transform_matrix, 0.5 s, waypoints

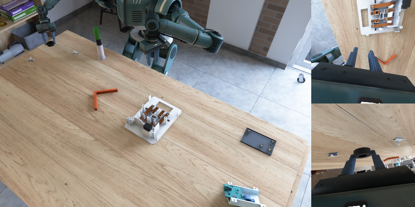R 360 -503 67, 43 56 -71, -80 61 0, 46. L 331 310 266, 0 0 -100, 94 -35 0, 31. Base. Camera 1104 867 1027, -55 -38 -75, -57 82 0
right matrix: -0.429 -0.796 0.427 0.360 -0.568 0.605 0.558 -0.503 -0.702 -0.003 -0.712 0.067; gripper: 0.046
left matrix: 0.350 0.937 -0.002 0.331 0.937 -0.350 0.001 0.310 0.000 -0.002 -1.000 0.266; gripper: 0.031
base: 0.000 0.000 0.000

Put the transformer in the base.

right matrix: -0.428 -0.797 0.425 0.361 -0.567 0.603 0.561 -0.502 -0.704 -0.001 -0.711 0.167; gripper: 0.035
left matrix: 0.350 0.937 -0.001 0.331 0.937 -0.350 0.001 0.310 0.000 -0.001 -1.000 0.266
